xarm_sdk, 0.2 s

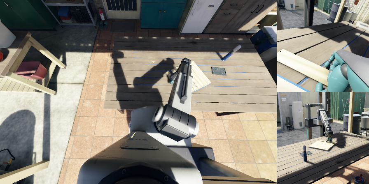R 465 -203 3, -29 -25 -92, -44 89 -10, 25, tips 16 17 107, 16 79 105, 6 36 87, -8 32 78, -18 32 70. Base. Camera 10 172 884, 36 1 -93, 3 -100 0
arm.set_servo_cartesian([464.8, -203.5, 2.5, -173.6, -21.9, -156.2])
arm.set_gripper_position(229)
arm.move_thumb(15.8, 17.3, 106.5)
arm.move_index(16.2, 78.6, 105.2)
arm.move_middle(6.3, 36.1, 86.7)
arm.move_ring(-8.4, 31.5, 77.9)
arm.move_little(-18.2, 32.0, 70.3)
base.move(0.0, 0.0, 0.0)

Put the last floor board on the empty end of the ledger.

arm.set_servo_cartesian([465.0, -202.3, -1.3, -173.6, -21.8, -156.2])
arm.set_gripper_position(225)
arm.move_thumb(16.2, 17.0, 107.0)
arm.move_index(16.2, 78.7, 105.3)
arm.move_middle(6.2, 36.1, 86.6)
arm.move_ring(-8.4, 31.4, 77.4)
arm.move_little(-17.9, 31.9, 70.5)
base.move(0.0, 0.3, 0.0)
